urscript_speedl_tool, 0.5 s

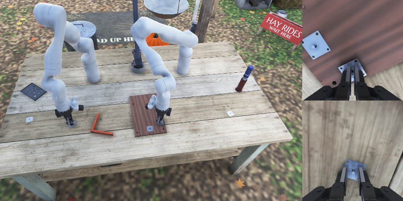R -441 1052 675, 0 100 0, 33 0 -94, 18. L 92 1042 690, 0 100 0, 31 0 95, 4. Camera 1844, 3 78 63, 100 -3 0

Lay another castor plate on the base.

speedl(in_tool([0.000, 0.001, 0.008, 0.00, 0.00, 0.00]), a=5) # right
rq_move(201) # right
speedl(in_tool([-0.001, 0.001, 0.014, 0.00, 0.00, 0.00]), a=5) # left
rq_move(255) # left
